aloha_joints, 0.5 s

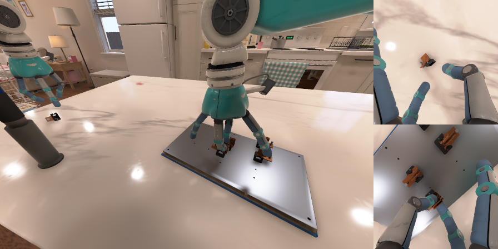R joints 84 26 -84 99 87 -87 -65, 377 -59 65, -7 -15 -99, -90 44 0, 2, tips 0 -6 124, 79 0 120, 0 9 123, -79 0 120. L joints 66 72 -71 73 -95 75 -17, 536 515 93, 9 12 -99, 84 -55 0, 32, tips 0 22 124, 96 0 108, 0 -23 123, -96 0 109. Torso joints 402. Base. Camera 165 7 253, 83 7 -56, 8 -100 0
[1.145, 1.253, -1.234, 1.268, -1.665, 1.315, -0.296, 0.25, 0.000, 0.022, 0.124, 0.096, 0.000, 0.108, 0.000, -0.023, 0.123, -0.096, 0.000, 0.109, 1.459, 0.462, -1.474, 1.721, 1.511, -1.515, -1.136, 0.02, 0.000, -0.006, 0.124, 0.079, 0.000, 0.120, 0.000, 0.009, 0.123, -0.079, 0.000, 0.120, 0.402, 0.000, 0.000, 0.000]

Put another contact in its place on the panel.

[1.083, 1.246, -1.242, 1.226, -1.668, 1.245, -0.342, 0.25, 0.000, 0.023, 0.124, 0.096, 0.000, 0.108, 0.000, -0.023, 0.123, -0.096, 0.000, 0.109, 1.458, 0.462, -1.475, 1.720, 1.510, -1.515, -1.136, 0.00, 0.000, 0.000, 0.121, 0.079, 0.000, 0.120, 0.000, 0.000, 0.118, -0.079, 0.000, 0.120, 0.402, 0.000, 0.000, 0.000]
